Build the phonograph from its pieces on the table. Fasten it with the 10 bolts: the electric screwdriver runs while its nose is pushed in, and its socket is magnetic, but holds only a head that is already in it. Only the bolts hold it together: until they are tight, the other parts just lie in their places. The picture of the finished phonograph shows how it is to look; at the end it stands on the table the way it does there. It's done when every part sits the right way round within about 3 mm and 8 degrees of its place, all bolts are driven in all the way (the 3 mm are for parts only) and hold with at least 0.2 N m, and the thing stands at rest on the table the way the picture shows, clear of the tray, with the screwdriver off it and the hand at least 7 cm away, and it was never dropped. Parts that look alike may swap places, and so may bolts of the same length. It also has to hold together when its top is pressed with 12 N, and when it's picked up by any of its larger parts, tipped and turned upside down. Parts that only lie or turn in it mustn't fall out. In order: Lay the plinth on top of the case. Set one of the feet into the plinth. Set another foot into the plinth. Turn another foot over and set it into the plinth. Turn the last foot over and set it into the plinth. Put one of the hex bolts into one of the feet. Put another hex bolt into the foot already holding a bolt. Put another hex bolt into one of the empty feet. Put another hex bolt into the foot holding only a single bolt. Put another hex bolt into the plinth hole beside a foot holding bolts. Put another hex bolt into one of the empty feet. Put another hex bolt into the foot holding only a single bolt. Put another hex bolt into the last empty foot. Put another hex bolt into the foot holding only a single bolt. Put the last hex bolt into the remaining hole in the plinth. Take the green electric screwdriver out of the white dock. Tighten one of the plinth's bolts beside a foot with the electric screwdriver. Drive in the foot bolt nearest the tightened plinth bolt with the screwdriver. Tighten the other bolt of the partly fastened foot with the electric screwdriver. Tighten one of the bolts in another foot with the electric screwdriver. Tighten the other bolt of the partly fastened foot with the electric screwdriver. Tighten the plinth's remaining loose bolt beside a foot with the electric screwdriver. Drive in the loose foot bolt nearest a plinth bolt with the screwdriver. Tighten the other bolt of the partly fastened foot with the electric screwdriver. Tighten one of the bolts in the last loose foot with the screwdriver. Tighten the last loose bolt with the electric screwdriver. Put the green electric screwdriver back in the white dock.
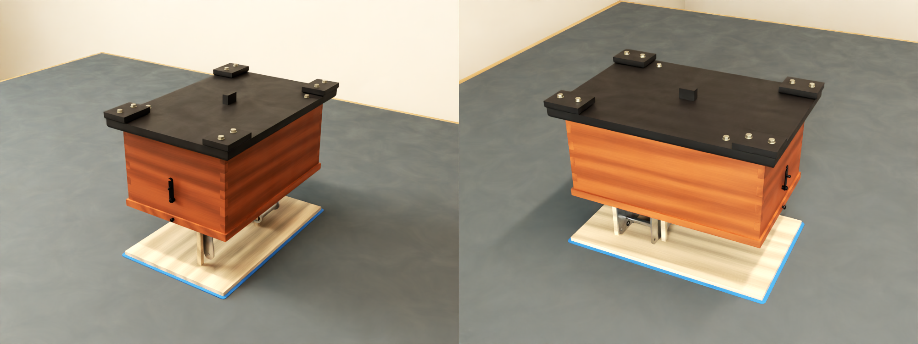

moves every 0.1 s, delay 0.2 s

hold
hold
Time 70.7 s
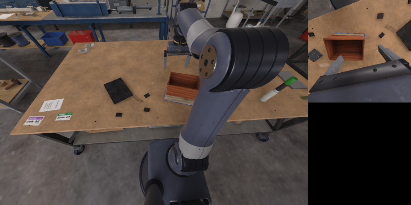C556 R531594373500600500400500493110e535528289 E496556

R501500499
hold
hold
R500499500
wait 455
B500504500
B500515500
B500528500
B500535500
B500530500
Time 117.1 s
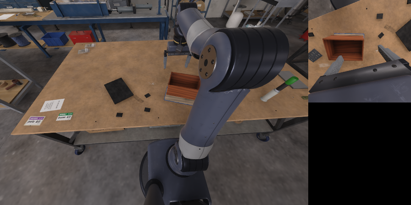C556 R530594373500600500400500493110e533528289 E496556

B500515500
hold
hold
hold
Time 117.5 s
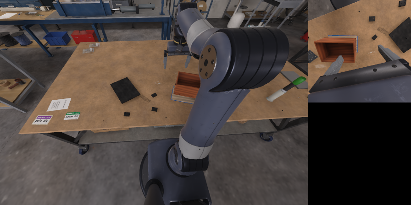C556 R530594372500600500400500493110e535528288 E496556

hold
hold
hold
hold
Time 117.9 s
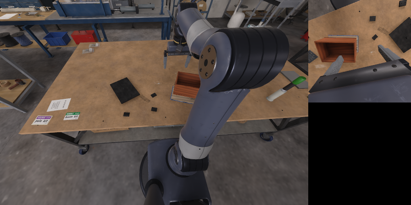C555 R528591374500600500400500492110e533525290 E496556

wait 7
R500500500500500500460
R497501503500499500460
R492503507500498500460
R486505514500497500460
R480507520500496500460
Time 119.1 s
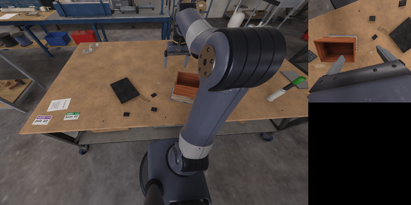C555 R527591375500600500400500491096e533525291 E496556

R473512524500495500460
R467515525501494500460
R464518526501493500462
R463519524500493501500
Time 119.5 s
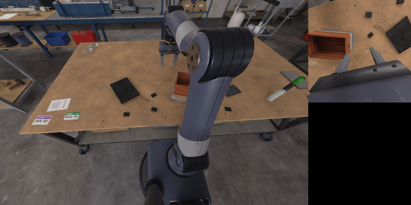C555 R516596384500600499401500485060e530528300 E496556

R461519522500493501500
R460519519501493500500
R457521516501493500500
R457522514500493501500
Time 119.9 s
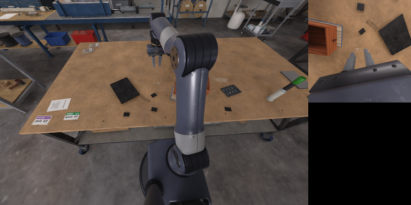C555 R499604395500600499403500474026e522536312 E496556

R459522511500493501500
R460522508501494500500
R459522506501494500500
R458523505500494501500
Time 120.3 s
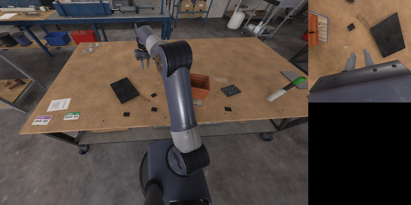C555 R480614400500600499407500464026e513545322 E496556

R460524503500494501500
R460526501501494501500
R460526499501494500500
R460526496500494500500
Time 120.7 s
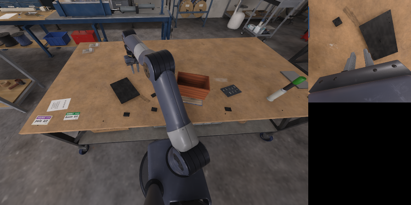C555 R462625402500600499411500455026e502556328 E496556

R461527493500494501500
R465526491501494501500
R471525490501495501500
R477524492500497500500
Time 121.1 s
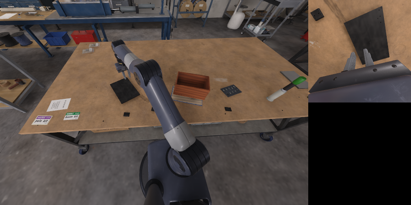C555 R444638400500600500415500447026e492567331 E496556

R485521495500498500500
R492516498
R497509498500499501500
R500505498
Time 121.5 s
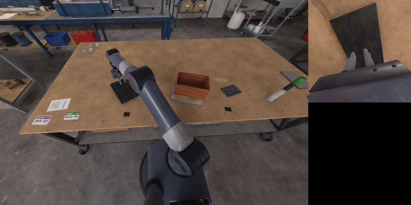C555 R435648398501600500417500444026e485575331 E496556

hold
hold
R501499500
hold
hold
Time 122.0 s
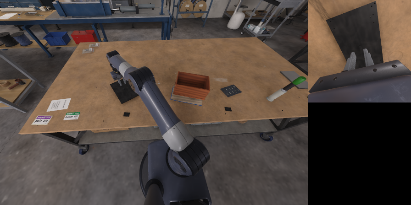C555 R434650397500600500418500443026e485576331 E496556

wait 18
R501501499
R500505499
R500510499
R499516500
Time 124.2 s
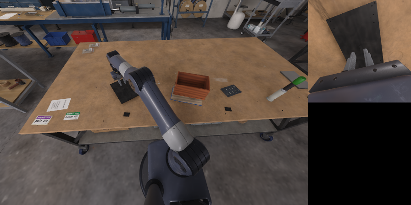C555 R434651398500600500418500443026e485576331 E496556

R498519500
R499521500
R500518500
R500514500
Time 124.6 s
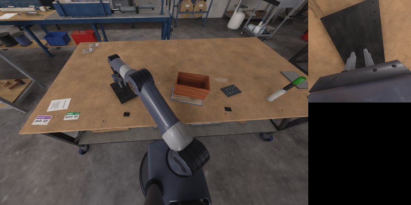C555 R434657398500600500418500443026e483579332 E496556

R500510500
R501506500
R501502499
R501500499
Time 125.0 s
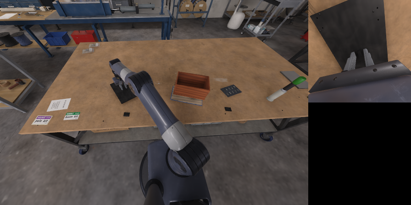C555 R433665398500600500418500443026e483583333 E496556

hold
R501499499500500500474
hold
hold
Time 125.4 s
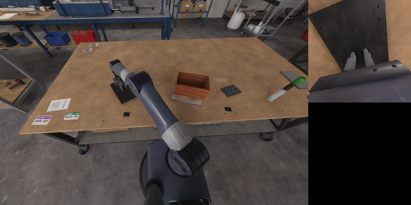C555 R433665398500600500418500443026e483583333 E496556

hold
hold
hold
hold
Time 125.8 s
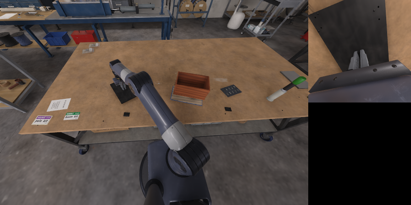C555 R433665398500600500418500443008e483583333 E496556

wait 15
R501497500
R501494500
R501488500
R500483499
R499476498499501502500
R498472497497502505500
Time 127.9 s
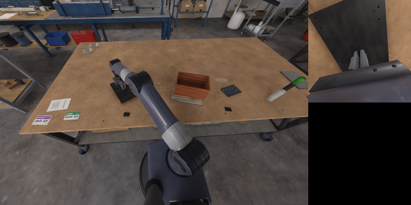C555 R433664398500600500418500443007e483583333 E496556

R498469497494504509500
R497467496491505513500
R496461496488506517500
R495456496486506521500
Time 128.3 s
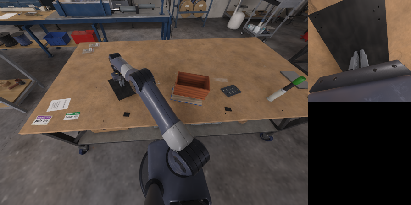C555 R432653397493600495416491446007e485578333 E496556

R496452497487506523500
R498447498487505524500
R501444499489504523500
R503445502490503522500
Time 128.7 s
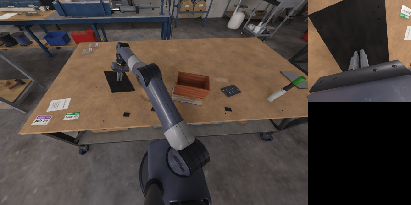C555 R430635396463590478420457458007e494573335 E496556

R506444502491502522500
R509445502493501521500
R510445500495500520500
R511448499495499519500
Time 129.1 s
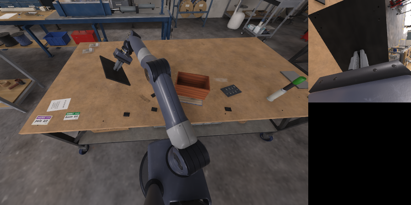C555 R431611396435568467438427471007e503569338 E496556

R513449500495499518500
R516450502497499518500
R519450500498499518500
R522449497498498518500
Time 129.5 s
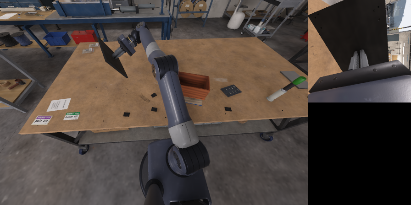C555 R435588397419544462462410477007e510566339 E496556

R524450495498498517500
R525451496499498517500
R526454495500497517500
R528453495501497517500
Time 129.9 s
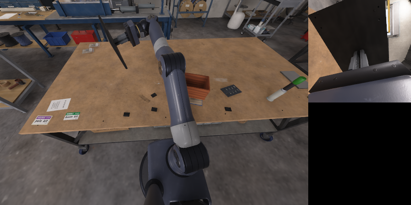C555 R444566396411520459488403480007e517563339 E496556

R530453493501497516500
R531455492501497516500
R531459491502497515500
R531461491502497515500
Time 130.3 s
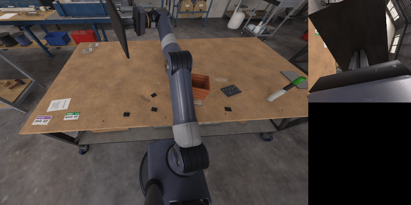C555 R456546394411498455513403479007e522561338 E496556

R528466490502497513500
R524473491502498511500
R516481493502499507500
R511488495501499505500
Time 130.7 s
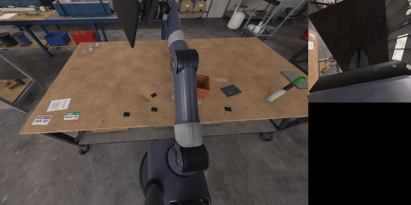C555 R469530391415481451534409477007e527559338 E496556

R506494496
hold
hold
R500499499
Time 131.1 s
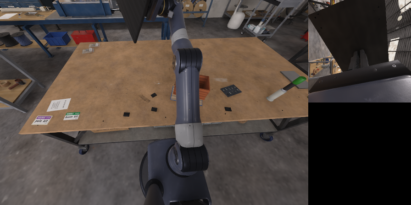C555 R474524389418475449541412476007e529557337 E496556

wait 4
E500499
E505486
E514459
E526425
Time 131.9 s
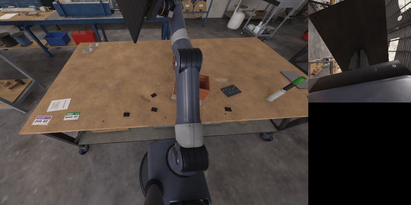C555 R474524389418475449541412476007e529557337 E496556

E535398
E539387
E536394
E527419
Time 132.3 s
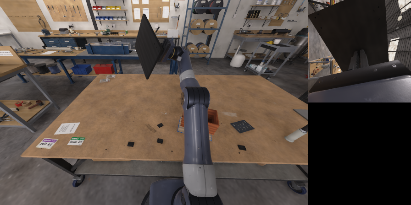C541 R494534388412475459538412472007e542567330 E502537

hold
hold
hold
hold
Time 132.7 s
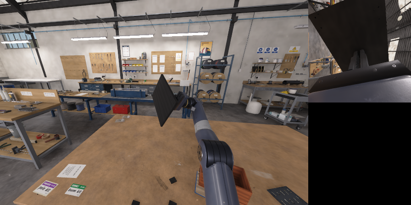C519 R512542384408475470534412467007e552575320 E509518

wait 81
E500502
E494519
E485548
E475577
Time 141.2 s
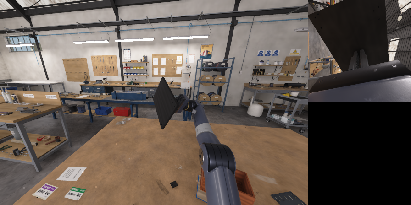C518 R513542384408475471534412467007e553575319 E509518

E470593
E471589
E479563
hold
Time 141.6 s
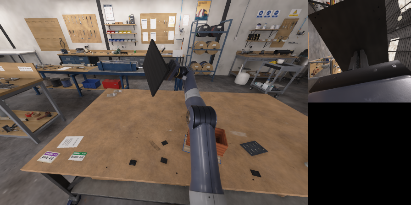C533 R500535387411475462537412471007e546569327 E503536

hold
hold
hold
hold
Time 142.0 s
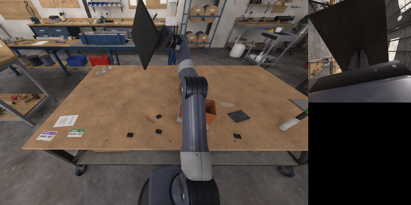C545 R491533389413475457539412473007e540566331 E500545

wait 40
R500500500501501500500
R500503503502503499500
R501509507503506497500
R501517511505510493500
R503525515508514489500
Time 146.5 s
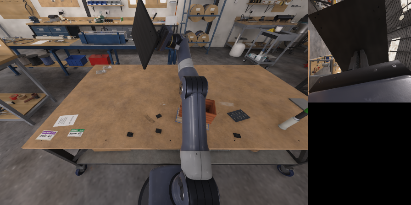C545 R490534390412477459536412470007e541566332 E500545

R507534519511516486500
R513542520513516483500
R519547518513515480500
R525546514513513479500
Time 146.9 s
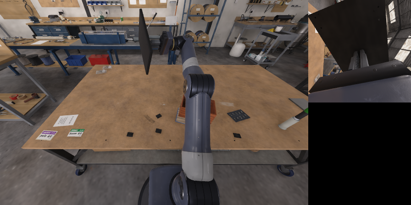C545 R492547398402499478512413452007e543562328 E500545

R530546511513511478500
R534544508513508478500
R537543504512505477500
R538540499510502478500
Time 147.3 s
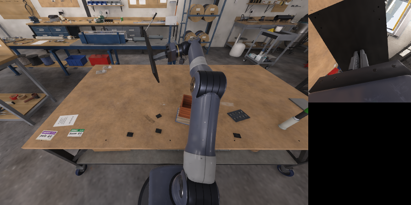C545 R504569405406533499474427437007e547555322 E500545

R541539496510501478500
R543537493509499478500
R544534489507497478500
R546532486506496478500
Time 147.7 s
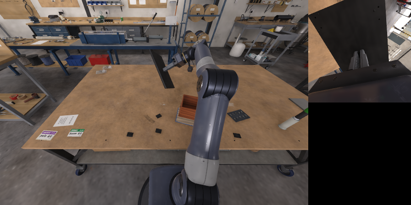C545 R521587404422562510451450428007e550551316 E500545

R546528484505495479500
R548526481504493479500
R549524478503491479500
R548521476502491479500
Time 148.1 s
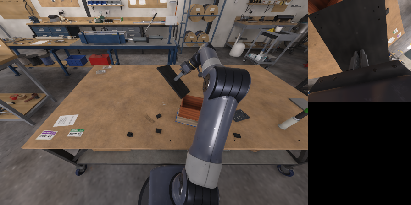C545 R541602398446583511444475421007e552547310 E500545

R548518475500490479500
R546515474499489480500
R544513473498488482500
R539512475498489484500
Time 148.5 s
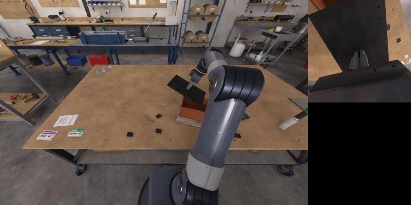C545 R563612388474596506452493413007e553543305 E500545

R533512479497491487500
R523512485497494491500
R514514490498496494500
R506512494
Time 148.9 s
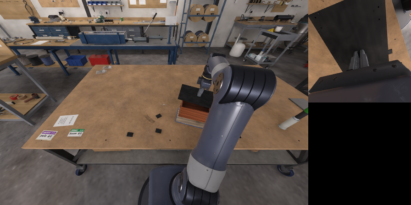C545 R579618378496600500465498406007e553541300 E500545

R502507497
R500503499500500500500
hold
R499499499
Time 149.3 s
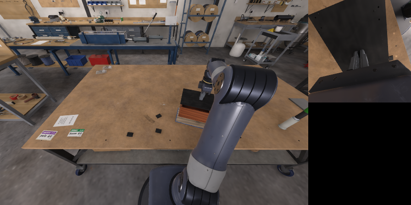C545 R581623376499600499468498405007e554541300 E500545

hold
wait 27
R500500499
R500502499
R500504500
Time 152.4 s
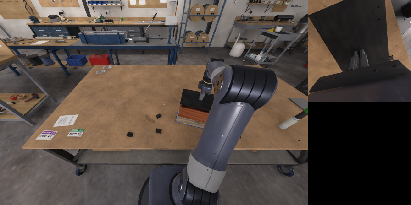C545 R581623376499600499468498405007e554541300 E500545

R500504500
R500503499
R500503499
R500503499
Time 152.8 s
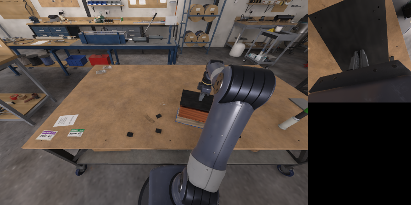C545 R581625376499600499468498405007e554541301 E500545

R500503499
R500503499
R500503499
R500503499
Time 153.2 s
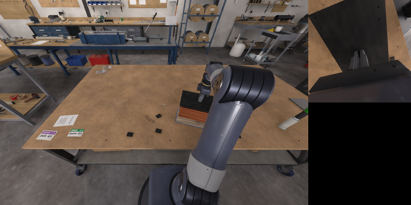C545 R581627376499600499468498405007e554541301 E500545

R501503499
R501503499
R500502499
R499502499
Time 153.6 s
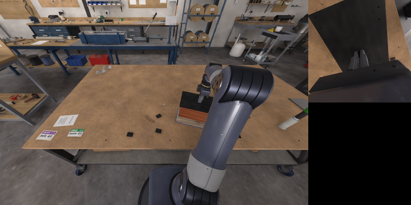C545 R581629376499600499468498405007e554542302 E500545

R500502499
R500502499
R500502499
R500503499
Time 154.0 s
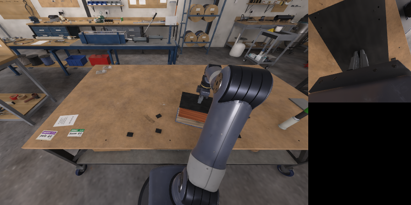C545 R581631376499600499468499405007e555542302 E500545

R500503500500500500500
R500499500
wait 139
R500500499500500500515
R500500499500500500513
hold
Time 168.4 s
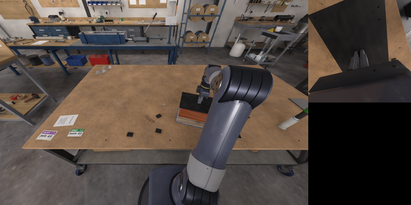C545 R581631376500600499468499405007e555542302 E500545

hold
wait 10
R500498499
R500496500
R500492500
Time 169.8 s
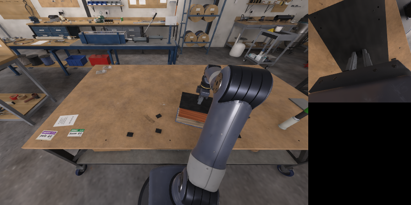C545 R581631376500600499468499405020e555542302 E500545

R499487499
R497482499
R491478499
R482477498
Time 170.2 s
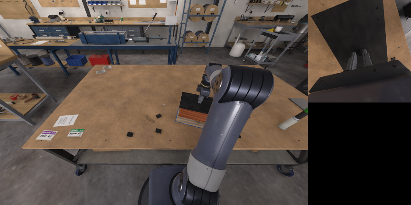C545 R581628376500600499468499405020e554541301 E500545

R472479497500499500500
R464483497501499500525
R457489495
R454495494500499500500
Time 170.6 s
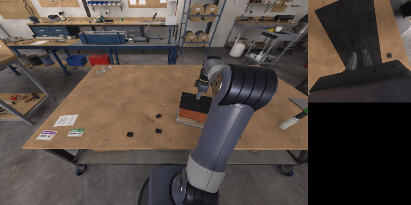C545 R573619376500600499468499405020e550539297 E500545

R453501492
R454507490500499501500
R457514488500499501500
R458521487
